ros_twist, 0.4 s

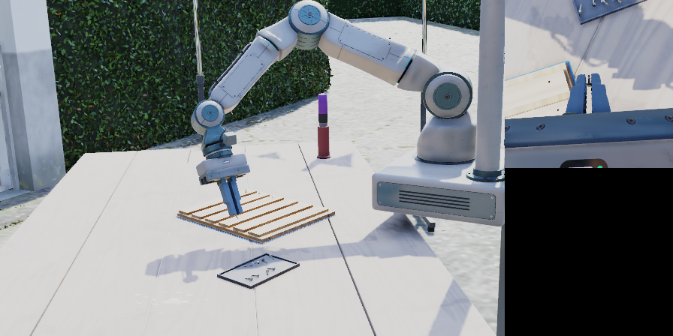R 411 430 81, -42 21 -88, 45 90 0, 6. Base. Camera -453 1705 574, 52 -82 -25, -85 -53 -4

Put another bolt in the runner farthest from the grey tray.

twist: {linear: {x: 0.180, y: -0.097, z: 0.003}, angular: {x: -0.22, y: -0.40, z: 0.01}}
gripper: {position: 0.000}
cmd_vel: {linear: {x: 0.000, y: 0.000}, angular: {z: 0.000}}
